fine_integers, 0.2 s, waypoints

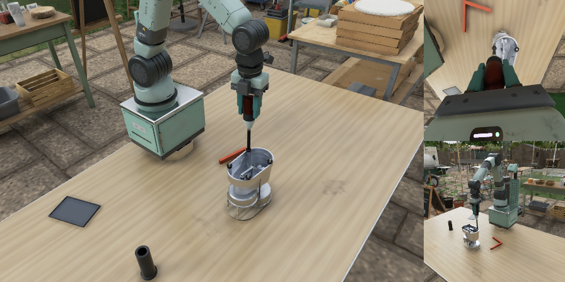R 405 0 337, 0 0 -100, 98 17 1, 37. Camera 862 -647 848, -54 57 -62, 75 66 -5
40509,34,33678,20183,24047,81,3704

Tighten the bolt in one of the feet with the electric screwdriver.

40439,12,33362,20202,24054,-6,2705
